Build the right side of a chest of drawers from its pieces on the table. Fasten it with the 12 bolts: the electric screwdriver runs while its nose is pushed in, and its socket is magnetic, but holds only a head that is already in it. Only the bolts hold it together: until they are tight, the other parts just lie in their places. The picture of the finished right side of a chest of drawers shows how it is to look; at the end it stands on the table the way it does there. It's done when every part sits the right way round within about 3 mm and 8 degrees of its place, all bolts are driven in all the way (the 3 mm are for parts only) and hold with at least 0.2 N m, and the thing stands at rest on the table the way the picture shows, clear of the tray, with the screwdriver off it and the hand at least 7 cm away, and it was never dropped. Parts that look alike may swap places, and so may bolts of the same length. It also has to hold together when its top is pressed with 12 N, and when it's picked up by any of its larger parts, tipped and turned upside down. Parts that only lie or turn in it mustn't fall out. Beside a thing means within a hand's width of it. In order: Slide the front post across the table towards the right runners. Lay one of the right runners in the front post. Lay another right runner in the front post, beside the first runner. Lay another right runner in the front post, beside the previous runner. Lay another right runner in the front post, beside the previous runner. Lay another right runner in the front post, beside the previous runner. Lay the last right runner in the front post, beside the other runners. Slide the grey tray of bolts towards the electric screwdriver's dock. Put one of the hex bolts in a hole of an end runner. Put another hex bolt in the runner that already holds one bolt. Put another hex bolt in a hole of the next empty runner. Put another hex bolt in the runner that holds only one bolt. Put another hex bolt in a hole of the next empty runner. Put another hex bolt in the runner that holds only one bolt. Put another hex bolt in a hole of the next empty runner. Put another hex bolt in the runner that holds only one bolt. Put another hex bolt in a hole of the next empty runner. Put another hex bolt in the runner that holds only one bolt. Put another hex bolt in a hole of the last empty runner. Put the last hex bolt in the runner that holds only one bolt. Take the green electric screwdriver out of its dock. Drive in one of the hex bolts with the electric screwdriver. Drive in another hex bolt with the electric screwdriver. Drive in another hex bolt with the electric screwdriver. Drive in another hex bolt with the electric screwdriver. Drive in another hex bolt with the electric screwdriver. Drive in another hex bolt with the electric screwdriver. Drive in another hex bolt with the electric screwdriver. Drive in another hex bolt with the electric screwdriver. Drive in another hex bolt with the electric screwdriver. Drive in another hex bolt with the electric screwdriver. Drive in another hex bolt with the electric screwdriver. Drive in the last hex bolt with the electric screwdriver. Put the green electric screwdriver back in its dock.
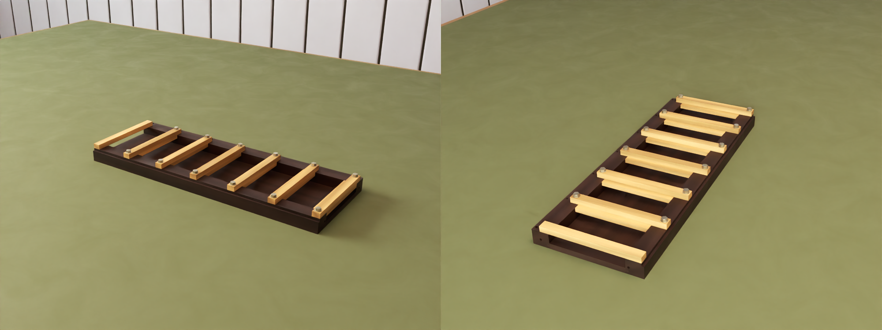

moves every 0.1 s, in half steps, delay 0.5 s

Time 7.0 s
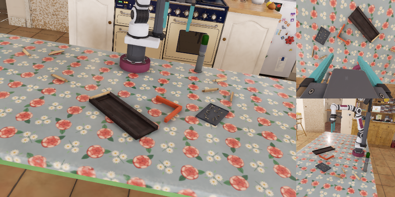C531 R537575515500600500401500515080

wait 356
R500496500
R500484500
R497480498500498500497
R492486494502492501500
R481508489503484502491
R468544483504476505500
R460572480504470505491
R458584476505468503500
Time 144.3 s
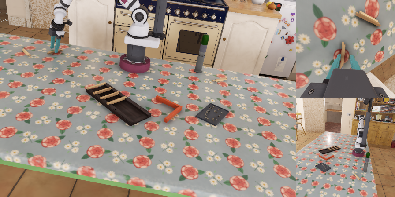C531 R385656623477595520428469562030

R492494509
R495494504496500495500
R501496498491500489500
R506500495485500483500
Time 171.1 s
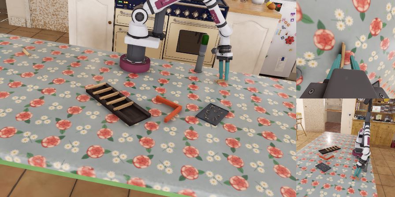C531 R626656580514595472545469416029

R504494493505500503500
R500496500512500508500
R494500508519502511500
R494502513527500514500
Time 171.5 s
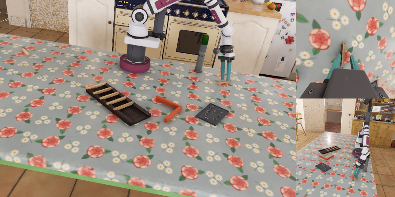C531 R627654577514595472545469416029

R494504513529500515500
R494506513525500512500
R497504508519500508500
R498502503509500504500
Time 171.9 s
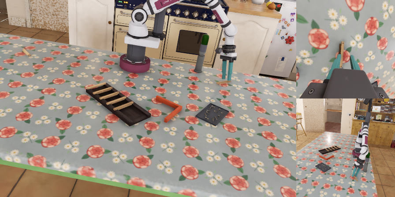C531 R627654577509598480545478414029

hold
hold
hold
hold
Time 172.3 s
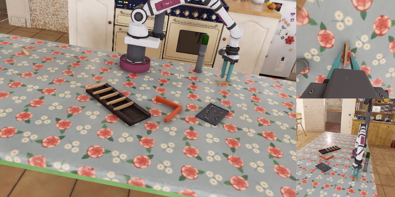C531 R626655580500600498547499412029

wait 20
R500502500500500500503
R501508498
R501516498500500500496
R501520498500500500496
R501518498
R500512500500500500497
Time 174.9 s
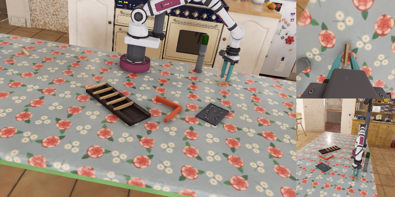C531 R626655580499600499547500412029

R500508500
hold
R500502500500500500496
hold
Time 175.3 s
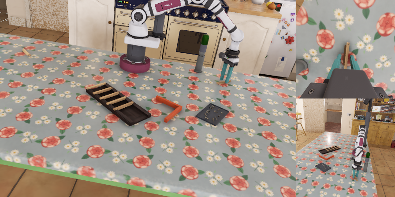C531 R626659579499600499547500412028

R500500500498500499496
hold
R500500500500500500496
R500500500
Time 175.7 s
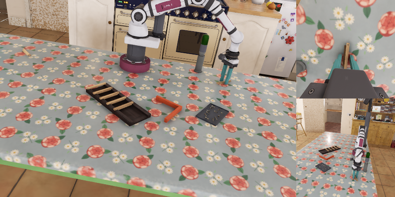C531 R626660579499600499547500412021

R500500500500500500496
hold
R500500500500500500496
hold
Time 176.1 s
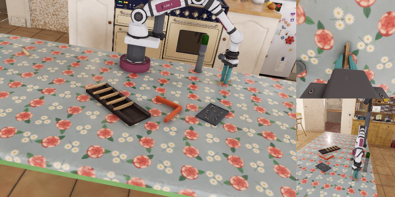C531 R626660579499600499547499412015

hold
R500500500500500500505
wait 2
R500494500
R500484500
R498474496
R489464488501498503500
R475466473502496504500
R457478454503494507500
R442490439503492509500
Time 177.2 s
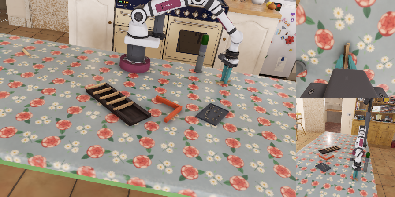C531 R626659579499600499547499412014

R433498431503492509500
R430500428504492508500
R427500429504494508500
R425500432504494508500
